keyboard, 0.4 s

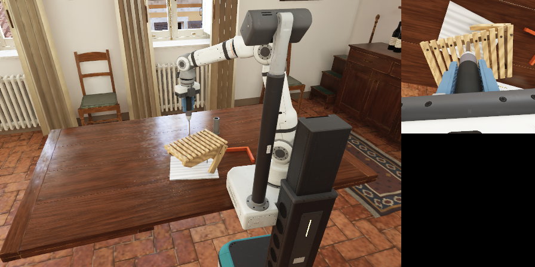R -61 544 1169, 0 100 0, 83 0 55, 31. Base. Camera 874, 0 50 86, 100 0 0

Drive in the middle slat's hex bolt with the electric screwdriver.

> f2 s1 x30
